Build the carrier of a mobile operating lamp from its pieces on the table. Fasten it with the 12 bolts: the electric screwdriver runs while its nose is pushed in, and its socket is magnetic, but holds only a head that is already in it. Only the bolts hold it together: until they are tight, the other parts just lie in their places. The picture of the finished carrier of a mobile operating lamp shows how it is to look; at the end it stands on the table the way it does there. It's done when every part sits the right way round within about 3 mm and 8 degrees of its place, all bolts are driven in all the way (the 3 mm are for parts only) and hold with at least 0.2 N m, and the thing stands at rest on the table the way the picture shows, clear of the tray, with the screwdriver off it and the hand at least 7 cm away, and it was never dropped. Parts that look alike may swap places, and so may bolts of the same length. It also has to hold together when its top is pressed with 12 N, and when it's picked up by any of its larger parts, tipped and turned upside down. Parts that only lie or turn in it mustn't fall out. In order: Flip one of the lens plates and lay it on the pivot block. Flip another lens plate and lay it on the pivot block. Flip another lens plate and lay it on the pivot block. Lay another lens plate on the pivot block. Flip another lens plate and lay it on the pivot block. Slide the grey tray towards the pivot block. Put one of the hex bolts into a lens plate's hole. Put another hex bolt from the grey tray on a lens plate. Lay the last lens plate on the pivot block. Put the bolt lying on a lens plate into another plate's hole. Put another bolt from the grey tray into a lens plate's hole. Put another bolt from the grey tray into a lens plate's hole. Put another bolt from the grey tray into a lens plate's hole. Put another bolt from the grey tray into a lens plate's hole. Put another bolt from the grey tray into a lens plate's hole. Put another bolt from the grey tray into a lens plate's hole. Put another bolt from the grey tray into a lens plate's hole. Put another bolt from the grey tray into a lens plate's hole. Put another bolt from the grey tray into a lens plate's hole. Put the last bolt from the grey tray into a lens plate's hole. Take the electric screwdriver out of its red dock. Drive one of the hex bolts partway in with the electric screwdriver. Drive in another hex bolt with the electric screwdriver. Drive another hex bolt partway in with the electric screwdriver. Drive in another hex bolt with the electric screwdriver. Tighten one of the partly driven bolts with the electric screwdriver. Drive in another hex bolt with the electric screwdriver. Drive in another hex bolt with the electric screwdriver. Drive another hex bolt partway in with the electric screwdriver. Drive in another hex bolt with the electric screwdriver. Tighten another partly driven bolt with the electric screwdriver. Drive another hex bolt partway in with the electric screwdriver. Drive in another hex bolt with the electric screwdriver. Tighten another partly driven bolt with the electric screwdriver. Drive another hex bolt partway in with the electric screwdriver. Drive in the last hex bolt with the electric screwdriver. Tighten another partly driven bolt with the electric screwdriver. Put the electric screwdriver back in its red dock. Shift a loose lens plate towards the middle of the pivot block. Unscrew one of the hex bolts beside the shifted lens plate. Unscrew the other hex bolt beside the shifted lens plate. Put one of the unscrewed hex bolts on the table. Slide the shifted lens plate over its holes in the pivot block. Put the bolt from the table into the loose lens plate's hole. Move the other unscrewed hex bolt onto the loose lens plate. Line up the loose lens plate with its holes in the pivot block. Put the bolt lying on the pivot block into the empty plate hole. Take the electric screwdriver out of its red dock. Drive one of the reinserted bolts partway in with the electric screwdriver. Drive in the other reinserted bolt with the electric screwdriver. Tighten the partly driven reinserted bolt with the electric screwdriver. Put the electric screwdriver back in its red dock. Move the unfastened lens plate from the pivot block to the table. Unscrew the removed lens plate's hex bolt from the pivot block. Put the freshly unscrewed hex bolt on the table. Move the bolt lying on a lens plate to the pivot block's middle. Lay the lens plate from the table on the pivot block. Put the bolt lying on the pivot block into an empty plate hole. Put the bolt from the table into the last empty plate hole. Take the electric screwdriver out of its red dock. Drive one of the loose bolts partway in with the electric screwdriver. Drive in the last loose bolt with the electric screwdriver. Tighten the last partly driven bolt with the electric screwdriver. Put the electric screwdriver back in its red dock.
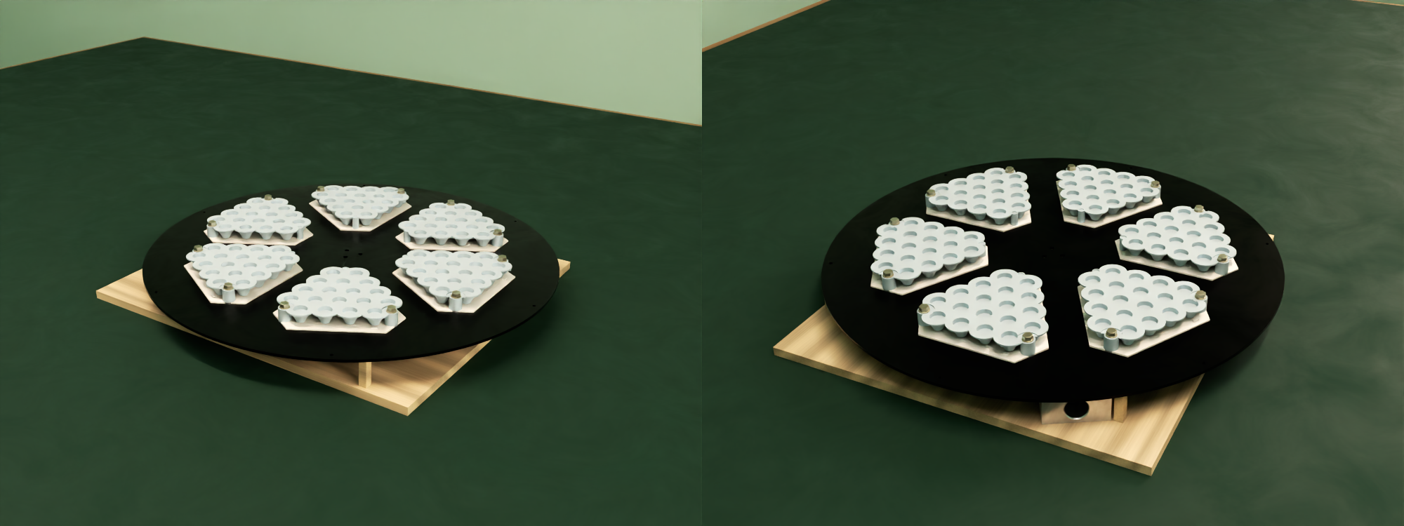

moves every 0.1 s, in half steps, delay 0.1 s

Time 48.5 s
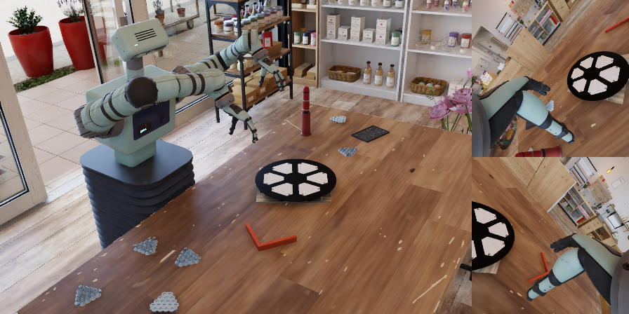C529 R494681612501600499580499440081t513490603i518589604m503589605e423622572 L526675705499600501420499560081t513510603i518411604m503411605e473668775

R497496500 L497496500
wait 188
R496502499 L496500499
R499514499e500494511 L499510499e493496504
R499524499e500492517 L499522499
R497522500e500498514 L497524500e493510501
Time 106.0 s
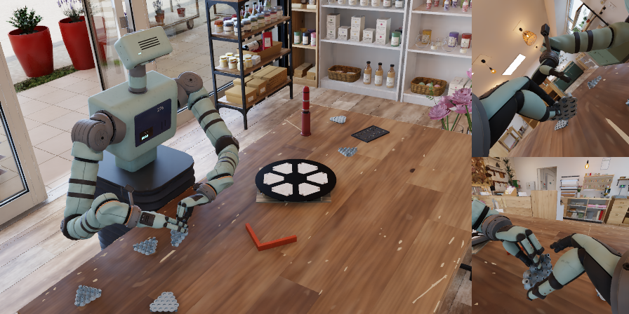C529 R435717543545569556583491444081t512490603i518588605m503590605e351732569 L441722547460578452548563561000t513469605i514457605m506463557e477714654

hold
hold
R500496503
hold
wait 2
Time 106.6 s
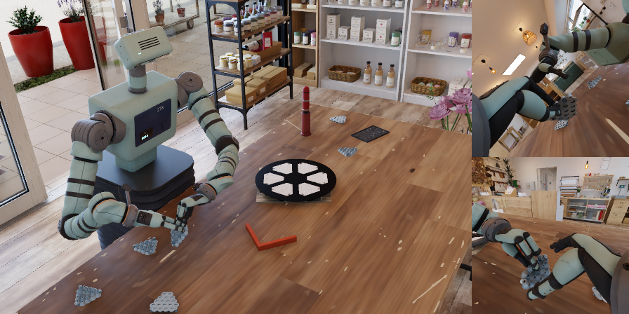C529 R434716542545569556583491444081t512490603i518588605m503590605e350732568 L442722547460578452548563561000t513469605i514457605m506463557e477714654

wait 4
R499490499 L506496511503502497500
R497482494496500501500 L514494523506504492500
R504484496487500510500 L526496538511508483500
R516488502479498515500 L538498556516514476500
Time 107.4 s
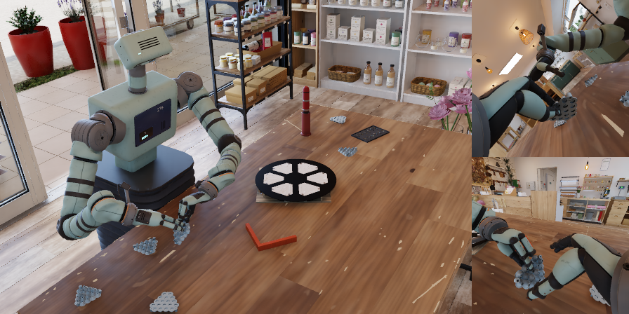C529 R434714541543573553583491445081t512490603i518588605m503590605e350729565 L445722551464583457554556563000t513469605i514457605m506463557e482712656

R524492504473496518500e522480468 L543498564519516473500
R528498506470496521500 L542500568520514472500t501495498
R530498507469496522500 L540500567522514471500
R528498509469498522500e531476469 L542500566522516471500
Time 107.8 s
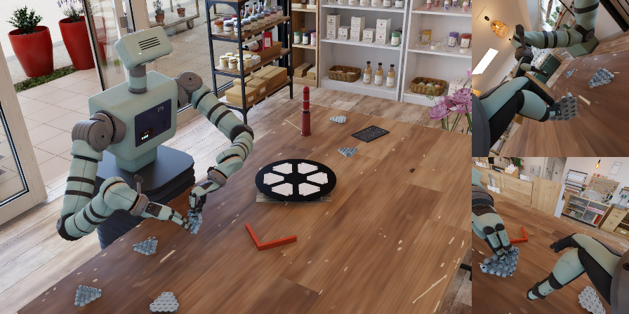C529 R440714542529589536586493449081t512490603i518588605m503590605e355724557 L454723566480594473570533563000t513469604i514457605m506463557e495704662

R527498510470498521500 L540502567522516471500
R527500510470496521500 L540500567520516472500
R527500510469496522500 L542498566520516472500
R530500510470496521500e544478476 L539498565523516472500
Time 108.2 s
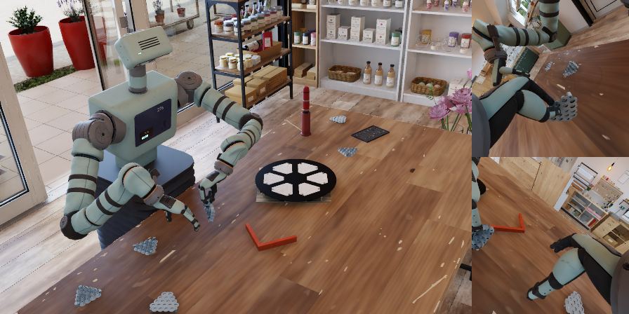C529 R446716543512598514588496453081t512490603i518588605m503590605e362718551 L463725580499599488582508557000t513468604i514457605m506463557e503696668

R524500510474496517500 L539498565523516472500
R515498510481498513500 L542500568522516471500
R507496507490500507500 L542502568522514471500
L542502568522514471500
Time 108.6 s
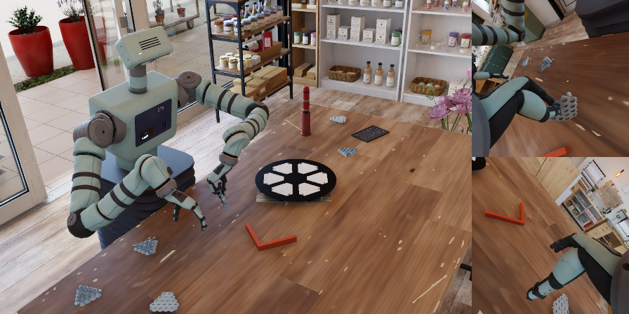C529 R450716544502600500589498454081t512490603i518588605m503590605e368715548 L473726595520598503586481547000t513468604i514457605m506463557e509686673

L543500570522516471500
L542498568522516471500
L536506557519512476500
L529518544514510480500
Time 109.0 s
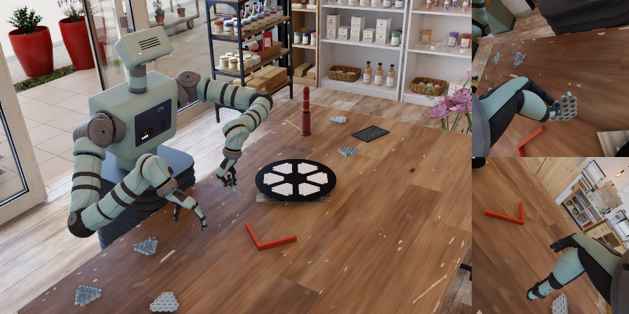C529 R450716544502600500589498454081t512490603i518588605m503590605e368715548 L482727609541590513584457533000t513468604i514457605m506463557e513679678

L518532524510506487500
L503542506506502494500
L490540496503500492500
L480530494504500484500
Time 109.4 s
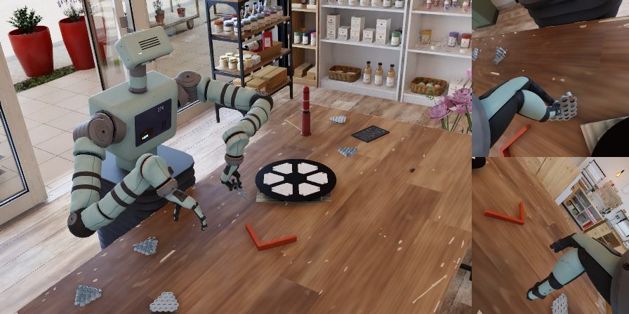C529 R450716544502600500589498454081t512490603i518588605m503590605e368715548 L484736611548586517581449529000t513468604i514457605m506463557e512682677

L475524494506500483500
L473522493506500483500t500496499
L476522493504500487500t500498500i500502500
L480520494503502492500t500501500i500499500
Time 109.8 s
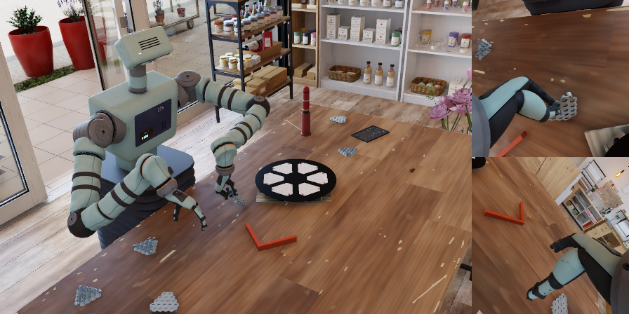C529 R450716544502600500589498454081t512490603i518588605m503590605e368715548 L479742609558579521574439526000t513468604i514457605m506463557e508683669

L484520498500502497500i500499500
L489522500496500504500t500502500i500498500
L493522501494500511500t500501500i499497500
L496520501494500517500t501497499i500498500
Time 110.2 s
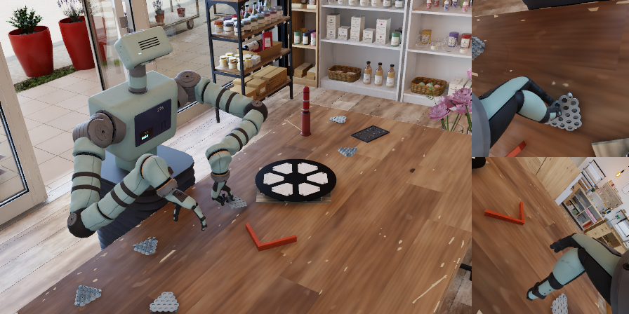C529 R450716544502600500589498454081t512490603i518588605m503590605e368715548 L476747609556580519576440527000t512473605i514456606m506463557e506687668

L497516503493500521500t501501499i499492500
L497510503490500527500t501508499i499484497m500500503
L497504503487500532500t501514499i499480495m500500504
L496500501487500535500t500507500i499487498m500500504
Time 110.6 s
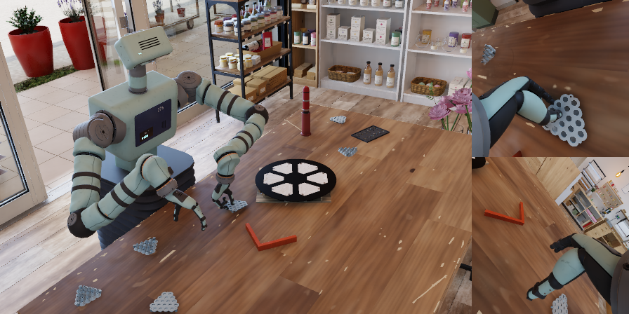C529 R450716544502600500589498454081t512490603i518588605m503590605e368715548 L475750608539591513586459530013t513479604i513444603m506463559e508694675

L494498500490500532500i499494500
L492498500490500527500t500504501i500493502m500500502
L492496500491500523500t500510500i500487501
L490490498494500517500t500511500i501484500
